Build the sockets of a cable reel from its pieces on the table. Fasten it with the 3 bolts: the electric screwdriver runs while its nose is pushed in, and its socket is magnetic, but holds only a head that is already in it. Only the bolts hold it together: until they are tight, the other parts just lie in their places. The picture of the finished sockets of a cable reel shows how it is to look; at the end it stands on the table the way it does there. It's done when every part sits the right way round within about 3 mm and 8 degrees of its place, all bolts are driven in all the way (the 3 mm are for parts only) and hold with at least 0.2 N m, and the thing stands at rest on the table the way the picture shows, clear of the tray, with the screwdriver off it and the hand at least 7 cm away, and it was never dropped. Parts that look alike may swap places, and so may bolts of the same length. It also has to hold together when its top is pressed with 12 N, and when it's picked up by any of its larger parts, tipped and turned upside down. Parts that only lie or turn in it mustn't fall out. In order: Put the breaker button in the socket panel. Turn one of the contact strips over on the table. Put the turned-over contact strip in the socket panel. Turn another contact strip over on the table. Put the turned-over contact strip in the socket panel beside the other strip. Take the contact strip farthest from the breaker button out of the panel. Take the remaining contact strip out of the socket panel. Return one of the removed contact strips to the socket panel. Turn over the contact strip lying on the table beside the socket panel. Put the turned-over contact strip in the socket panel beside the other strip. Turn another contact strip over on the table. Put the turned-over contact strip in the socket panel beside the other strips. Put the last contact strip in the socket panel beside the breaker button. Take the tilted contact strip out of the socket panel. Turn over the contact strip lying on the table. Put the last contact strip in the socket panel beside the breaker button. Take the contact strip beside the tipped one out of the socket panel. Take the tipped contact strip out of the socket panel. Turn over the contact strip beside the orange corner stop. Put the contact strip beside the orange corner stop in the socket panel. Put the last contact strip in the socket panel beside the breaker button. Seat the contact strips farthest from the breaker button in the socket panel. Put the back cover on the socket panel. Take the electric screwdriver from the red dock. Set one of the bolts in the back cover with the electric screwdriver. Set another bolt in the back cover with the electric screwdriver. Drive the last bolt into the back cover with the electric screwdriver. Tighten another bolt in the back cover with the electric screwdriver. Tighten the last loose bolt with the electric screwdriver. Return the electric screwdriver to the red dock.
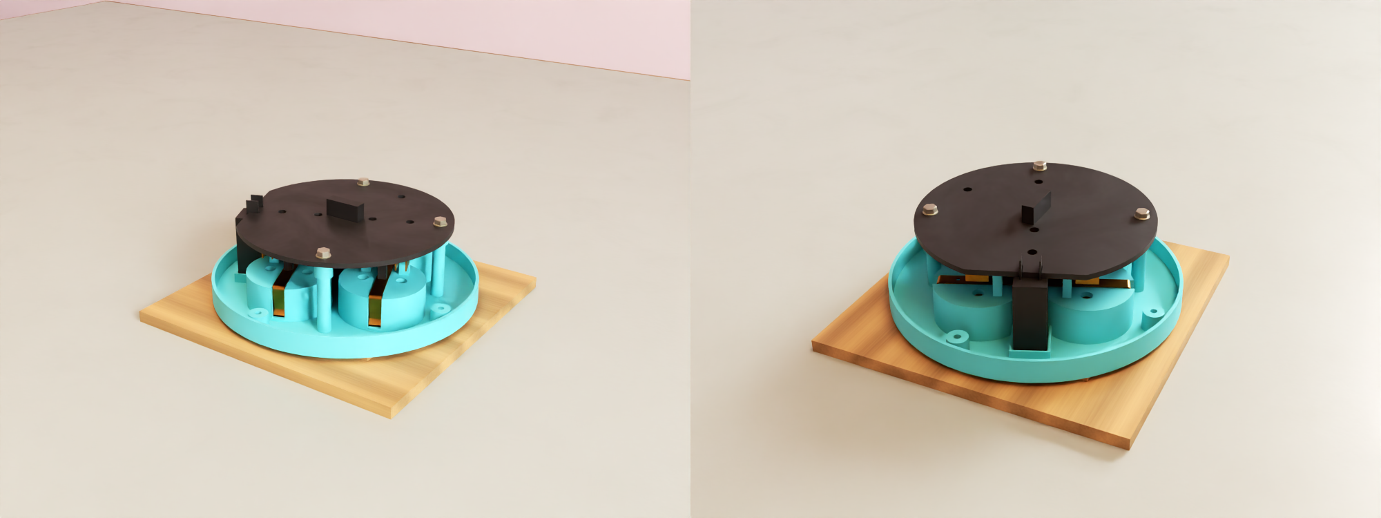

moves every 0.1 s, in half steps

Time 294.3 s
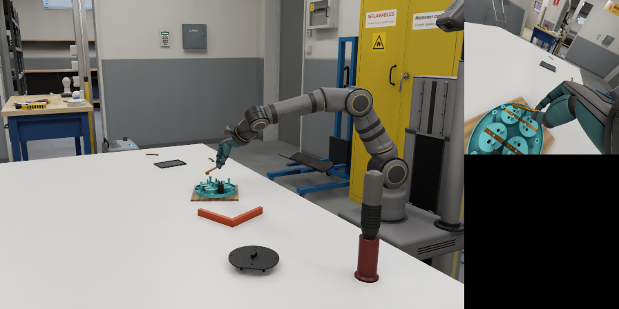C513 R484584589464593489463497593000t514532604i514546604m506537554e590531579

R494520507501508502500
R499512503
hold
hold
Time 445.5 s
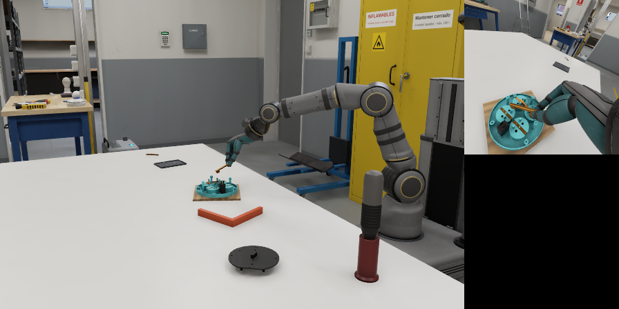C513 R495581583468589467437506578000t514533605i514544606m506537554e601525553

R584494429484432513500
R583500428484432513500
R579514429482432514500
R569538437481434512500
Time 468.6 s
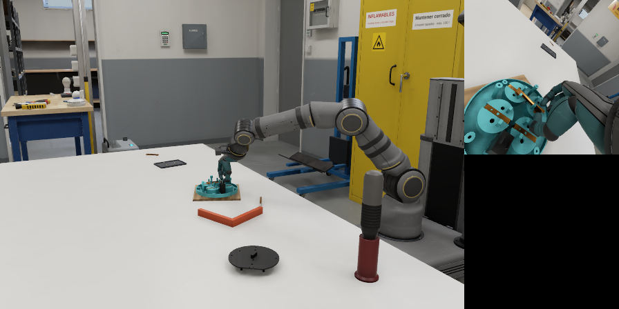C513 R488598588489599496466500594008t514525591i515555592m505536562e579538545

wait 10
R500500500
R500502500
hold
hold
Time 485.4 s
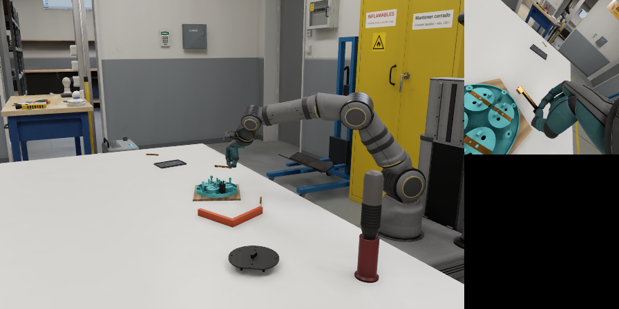C513 R495589601489599496466500594000t515532590i516546592m505538553e584533549

R538496567
R528498569
R515500569
R499504572
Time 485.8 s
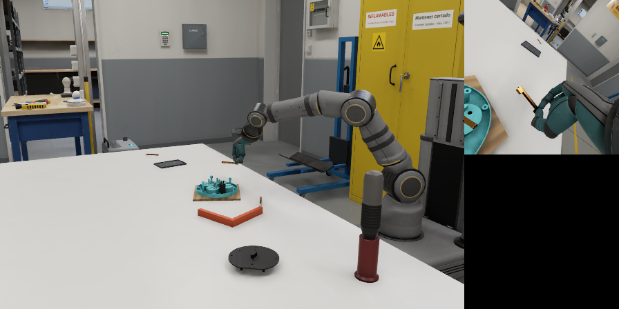C513 R500588612488599496466500594000t515532590i516546592m505538553e586532553

R488510572
R481520564
R482530552
R488538533
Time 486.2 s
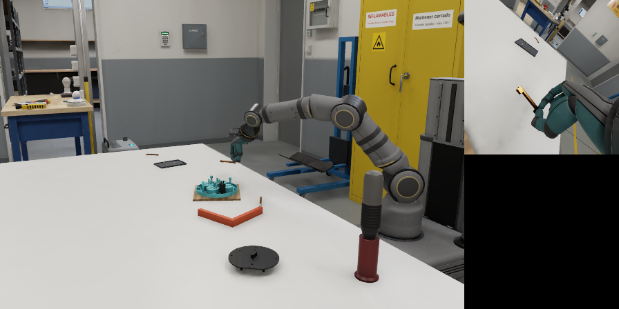C513 R498591623489599496466500594000t515532590i516546592m505538553e580537558

R493544516
R498544505
R500538500
R500526500
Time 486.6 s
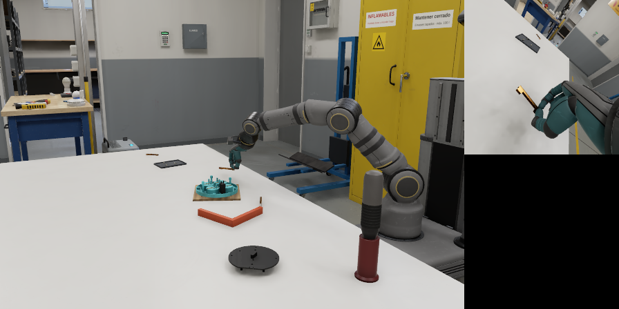C513 R497598625489599496466500594000t515532590i516546592m505538553e578539559

hold
hold
hold
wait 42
R498506501501500497500
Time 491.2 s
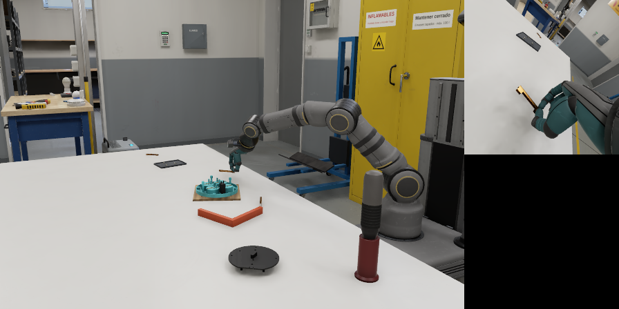C513 R497600625489599496466500594000t515532590i516546592m505538553e578539559

R498516501501500493500
R498522501502500488500
R500522500504500488500
R500516500
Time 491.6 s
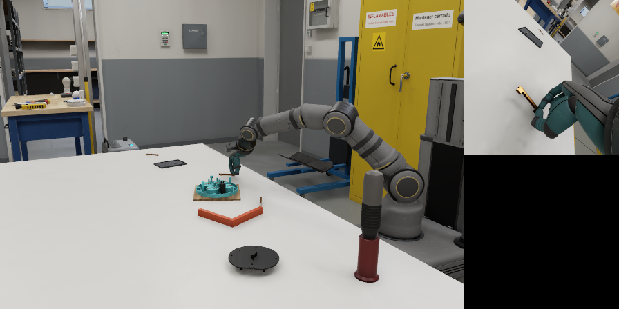C513 R497603625494600497466501594000t515532590i516546592m505538553e576541559

hold
hold
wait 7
R500502500499500498500
hold
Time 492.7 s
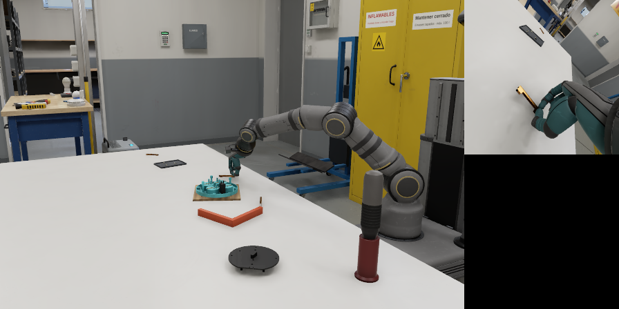C513 R497604625496600498466501594000t515532590i516546592m505538553e575542559

R500504500
R500506500
R500506500
R500506500
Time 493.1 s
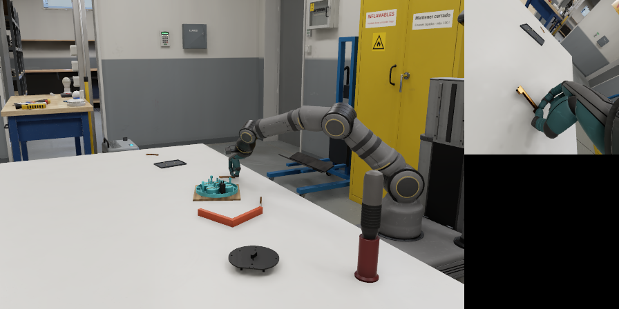C513 R497605625496600498466501594000t515532590i516546592m505538553e575542559

R500506500
R500500500
hold
Rt500504499
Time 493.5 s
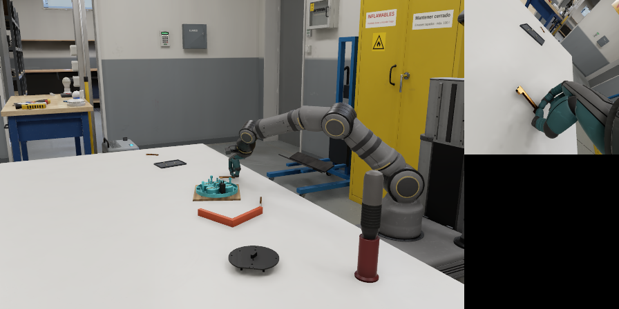C513 R498605625496600498466501594000t515532589i516546591m505538553e575542559

hold
hold
hold
Ri500496498
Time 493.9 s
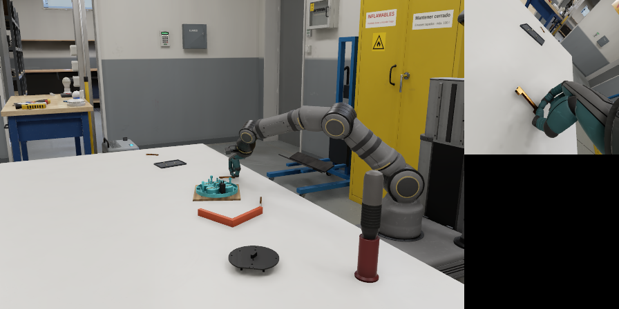C513 R498605625496600498466501594000t515534590i516546591m505538553e575542559

hold
hold
Ri501496498
Ri501497498
R500498500t500500499i500500499m500499502
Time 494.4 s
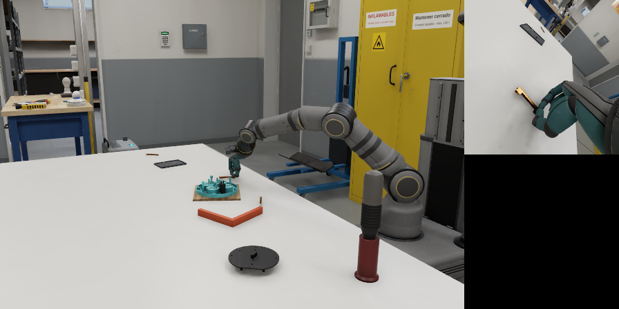C513 R498605625496600498466501594000t515534590i516546591m505538553e575542559

Rt500496500i499504500m500499507
Rt500494501i499505501m500500507
Ri499504501m500500506
Rt500496501m500500504
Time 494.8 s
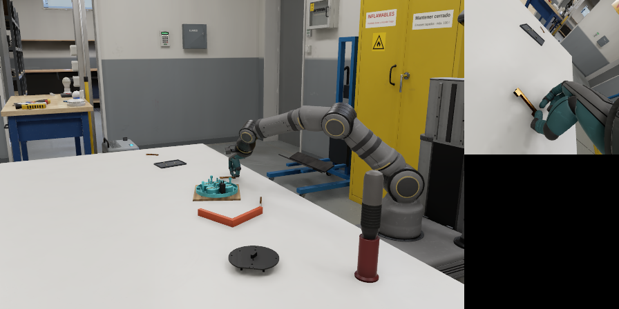C513 R498605625496600498466501594003t515529590i515550592m505536561e575542559

Rt500494501i500504500m500500502
Rt500494501
hold
Rt500496500
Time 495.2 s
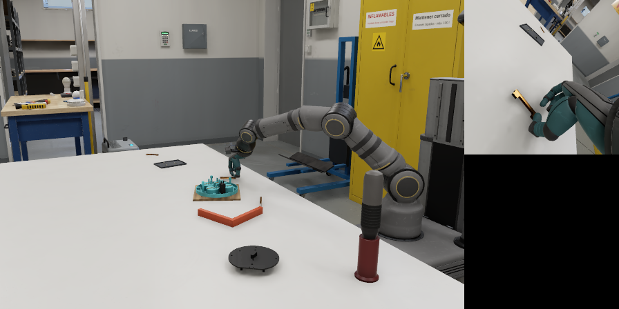C513 R498605625496600498466501594009t515524591i515554592m505537562e575542559

Rt499494500i499502500
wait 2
Rt500499500
hold
Rt500501500
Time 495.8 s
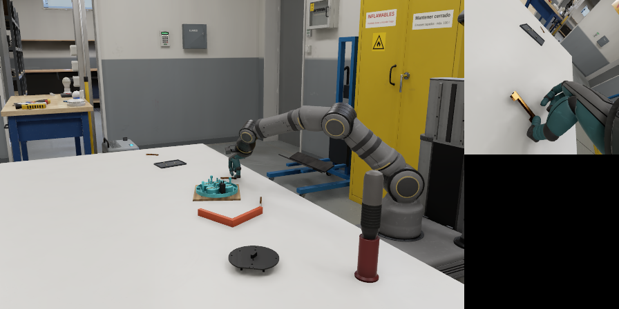C513 R498605625496600498466501594015t514519590i514556592m505537562e575542559

Rt500502500
hold
Rt501502500
Rt501502500
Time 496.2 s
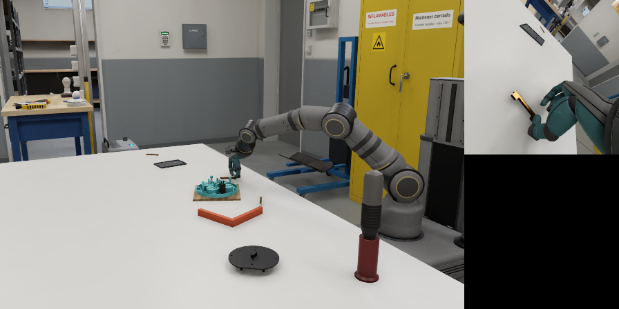C513 R498605625496600498466501594013t514521590i514556592m505537562e575542559

hold
hold
Rt500502500
hold
R502494499
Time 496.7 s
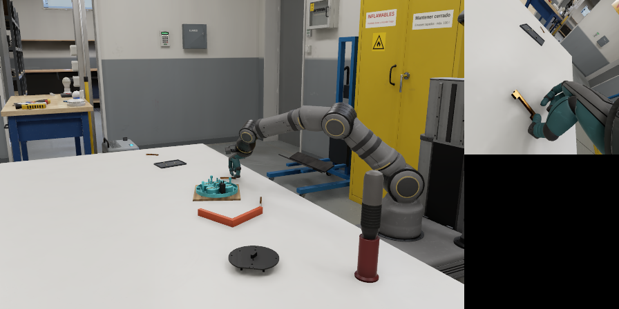C513 R498605625496600498466501594011t514523590i514556592m505537562e575542559

R502486499
R502476499
R503466501
R503466501
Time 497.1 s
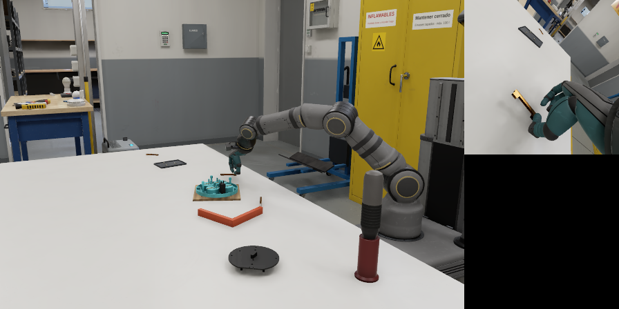C513 R498601625496600498466501594010t515523590i514556592m505537562e576541559

R503472501t500499500
R502482499
hold
hold
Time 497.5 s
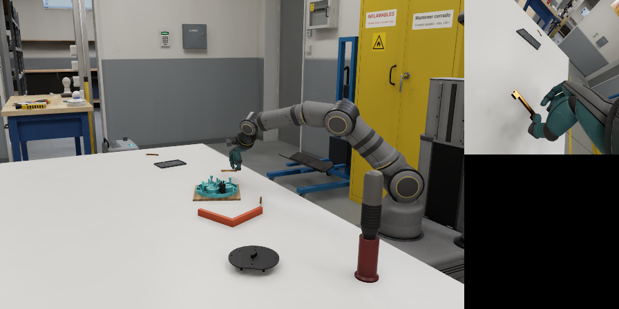C513 R498598625496600498466501594011t514523590i514556592m505537562e576541559

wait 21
Rt499500500
hold
hold
hold
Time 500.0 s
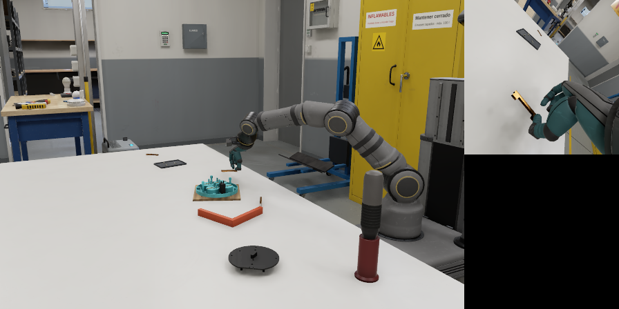C513 R498598625496600498466501594011t514523590i514556592m505537562e577541559

Rt500499500
Rt501499500
hold
hold
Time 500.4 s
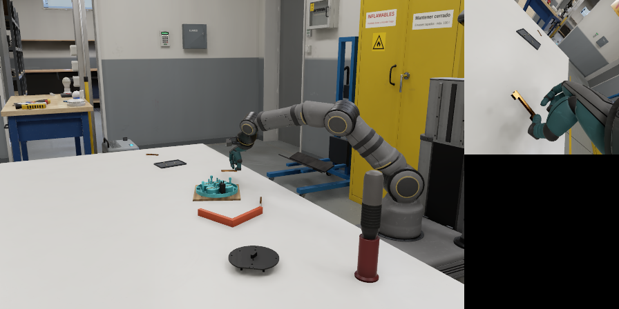C513 R498598625496600498466501594012t514522590i514556592m505537562e577541559

hold
hold
Rt500501500
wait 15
R498498501t499496500i499504499
R497498503t498491501i499507499
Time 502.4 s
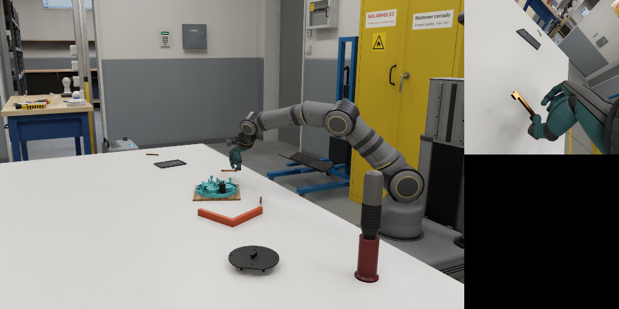C513 R498598625496600498466501594013t514522591i514557592m505537562e576541559

R495498509t499495501i500503500
R494498513t499491500i499506500
R494498517t500494500i500504500
R494500517t498489500i499509500
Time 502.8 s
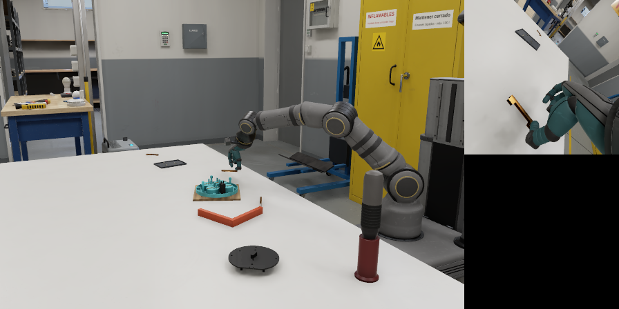C513 R497598628496600497466501594027t513511591i513565591m505537562e576542561

R494500517t499494500i499504500
R493500516t500489503i499508505
R494500513t501486508i500511511
R497498508t500485510i500511513
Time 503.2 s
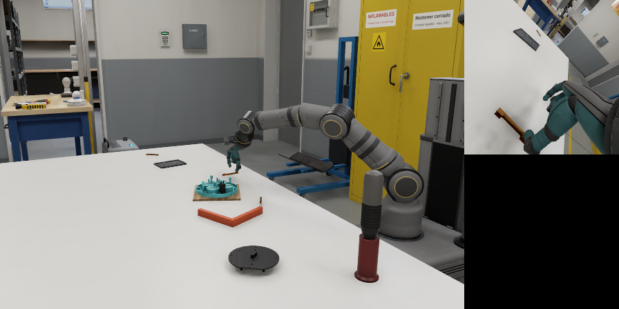C513 R496598630496600498466501594049t513496598i512578601m505537562e574544563

Rt498492508
Rt501501504i500503502
Rt503505502
Rt503506501
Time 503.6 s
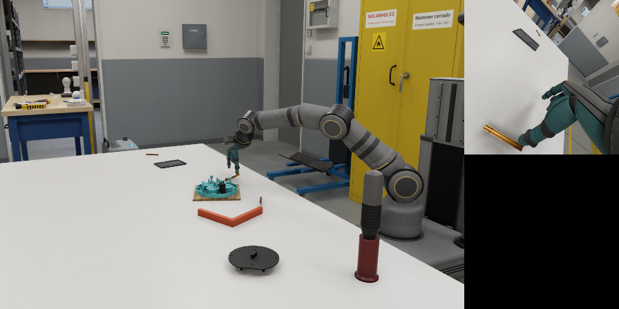C513 R496598630496600498466501594053t514495604i512583605m505537562e574544563

hold
hold
hold
Rt499501500
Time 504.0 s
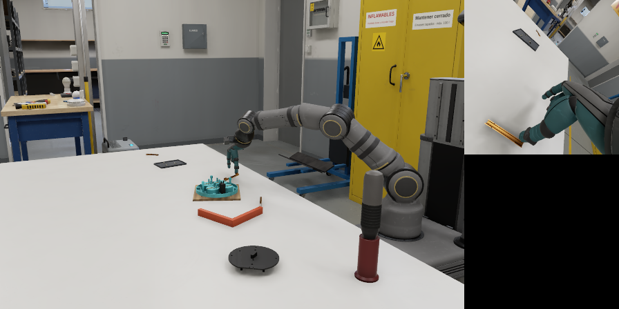C513 R496598630496600498466501594050t515497604i512583605m505537562e574544563

hold
hold
Rt499500500
hold
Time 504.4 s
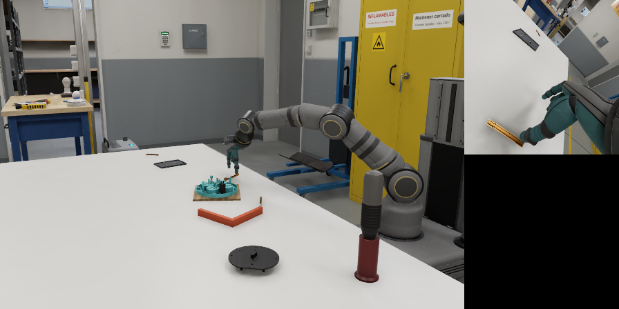C513 R496598630496600498466501594050t513498604i512583605m505537562e574544563

Rt499499500
Rt500499500
hold
hold
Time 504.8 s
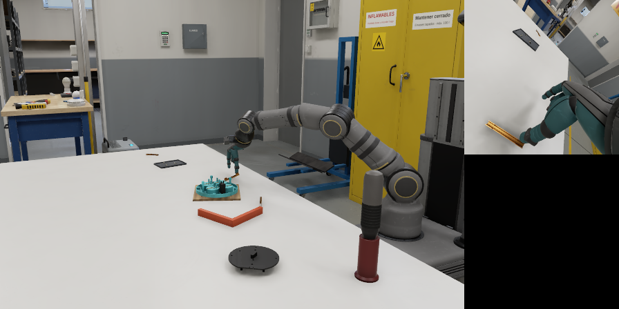C513 R496598630496600498466501594051t513497604i512583605m505537562e574544563

hold
Rt501499500
hold
hold
Rt501500500
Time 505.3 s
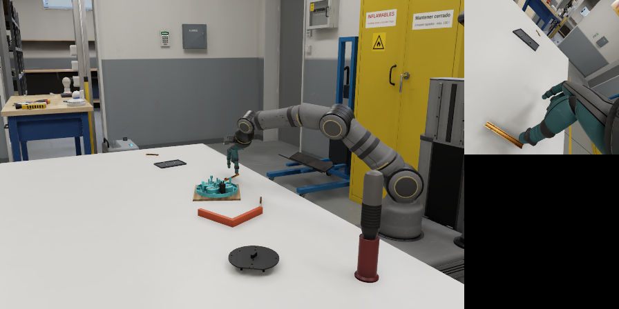C513 R496598630496600498466501594052t514496604i512583605m505537562e574544563

hold
hold
hold
hold
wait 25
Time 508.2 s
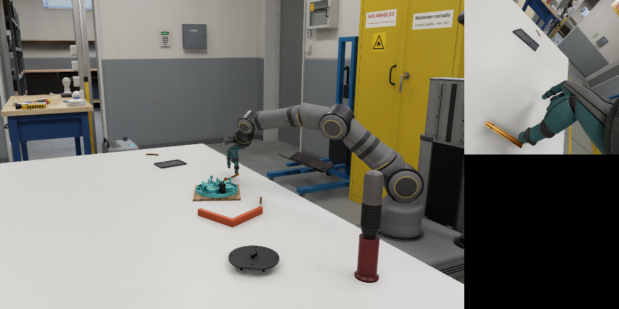C513 R496598630496600498466501594051t515496604i512583605m505537562e574544563

Rt500501500
R500500500499500503500
R500502500496500512500t500501500
R503506501491500521500t500502500
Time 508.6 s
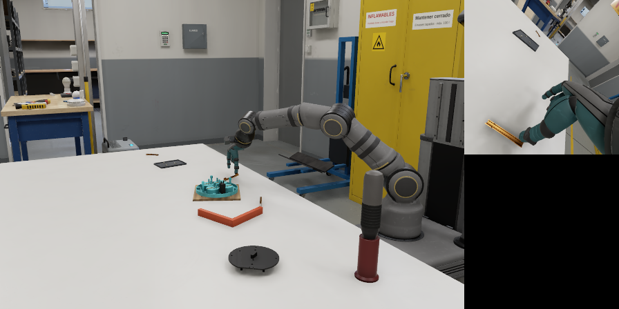C513 R496598630492600496466501594050t515497604i512583605m505537562e575543563

R504508500488500529500
R505510502489500531500
R505508502491500525500t501500500
R503506501493500520500
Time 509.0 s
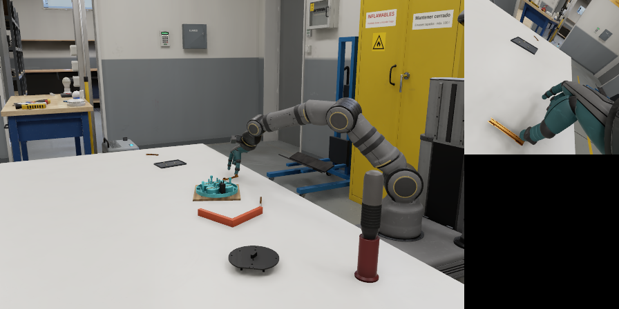C513 R496600630477597490466501594049t515499604i512583605m505537562e579539564

hold
hold
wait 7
R502500499
R501502497
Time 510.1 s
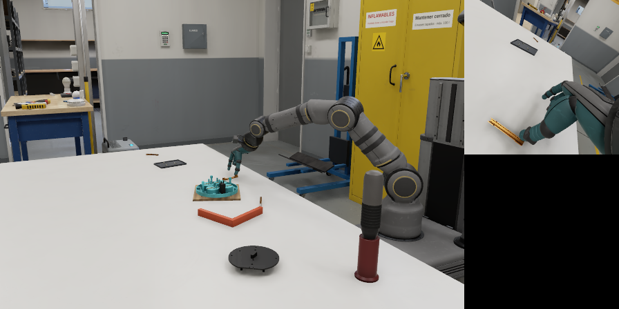C513 R497600631474596489466501594049t515499604i512583605m505537562e581538564

R501504497
R500504496
R501504493
R501504493
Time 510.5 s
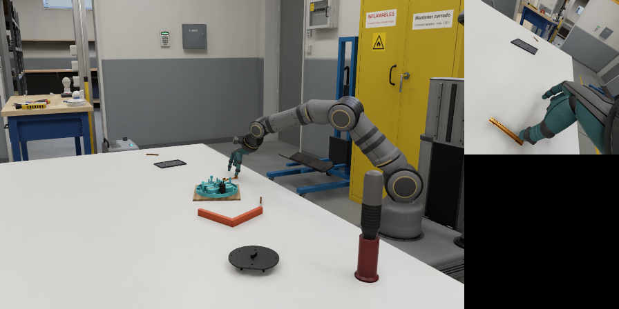C513 R497601630474596489466501594049t515499604i512583605m505537562e581538564

R501502493
R501502493
R503502492
R503504492
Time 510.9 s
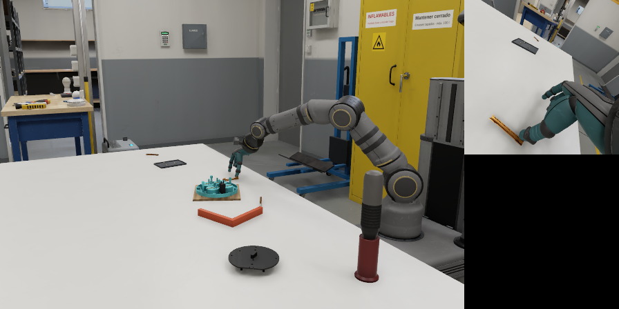C513 R497601629474596489466501594049t515499604i512583605m505537562e581537563

R503504492
R501502493
R503500492
R503498490
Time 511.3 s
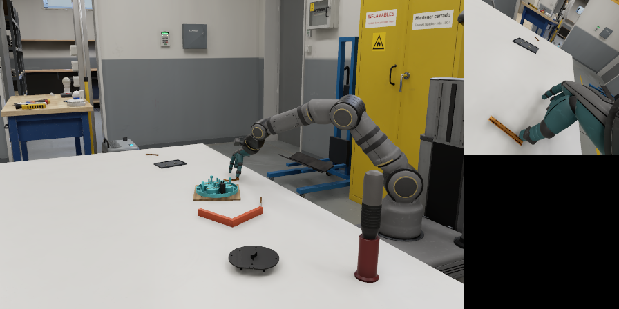C513 R498602628473596489466501594049t516499604i512583605m505537562e582537562

R503498490
R503500490
R503498492
R501496493
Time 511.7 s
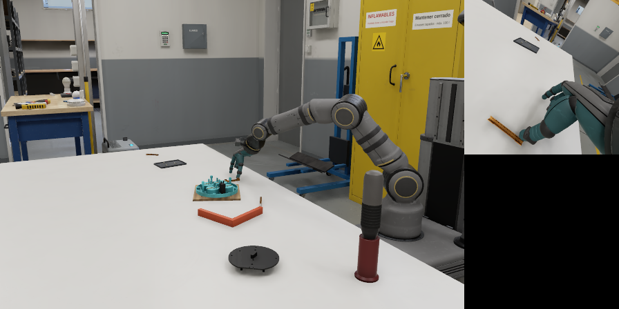C513 R498602626474596489466501594049t516499604i512583605m505537562e582536561

R500492496
R499488498
R500484500
R500482500
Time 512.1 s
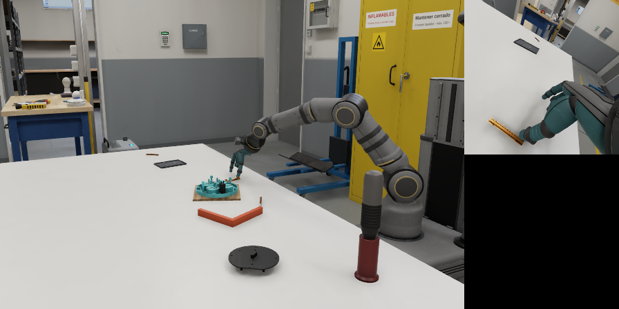C513 R498600626474596489466501594049t516499604i512583605m505537562e583535561

R502484499
R502488499
hold
R500498500
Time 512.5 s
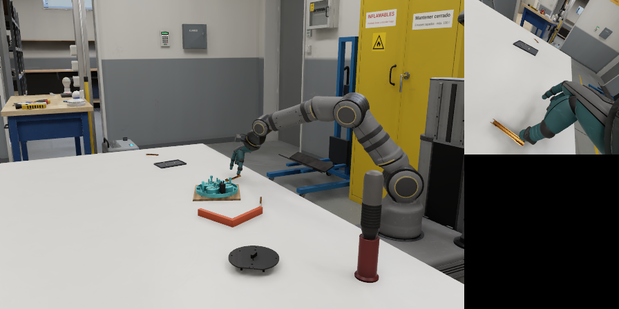C513 R499598626473596489466501594049t516499604i512583605m505537562e584535561

hold
hold
hold
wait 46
R500502500
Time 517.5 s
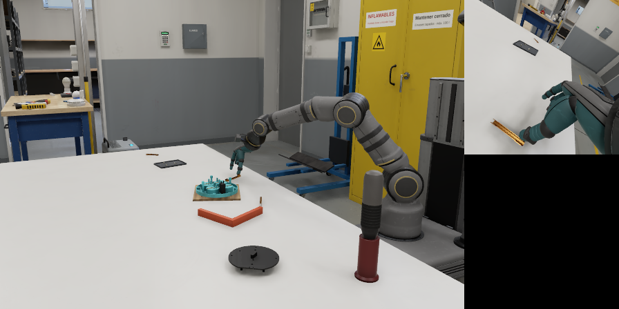C513 R499598626474596489466501594049t516499604i512583605m505537562e584535561

R500506500
R499508498
R499508498
hold
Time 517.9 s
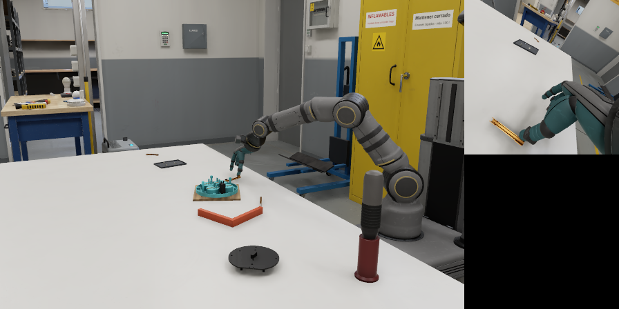C513 R499599625474596489466502594049t516499604i512583605m505537562e583535561

R498502501
hold
hold
hold
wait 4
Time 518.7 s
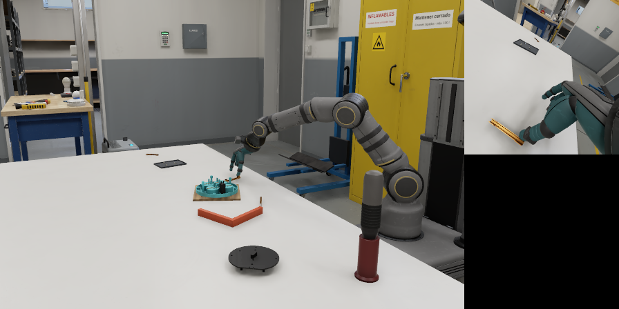C513 R498599626474596489466501594049t516499604i512583605m505537562e583535561

Rt497496500i500501500
Rt497495500i500502500
Rt498494500i501503500
Rt499495499i500504499
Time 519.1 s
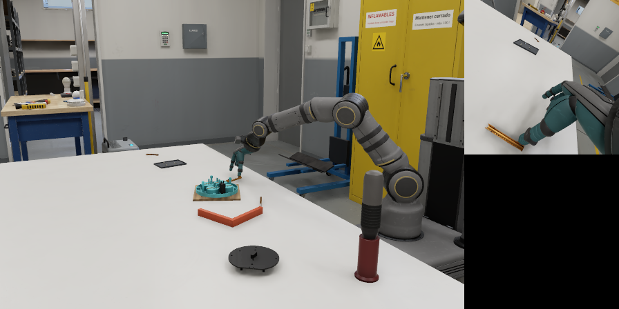C513 R498599626474596489466501594055t513494604i512586605m505537562e583535561

Rt500496499
Ri500502499
hold
Rt500499500
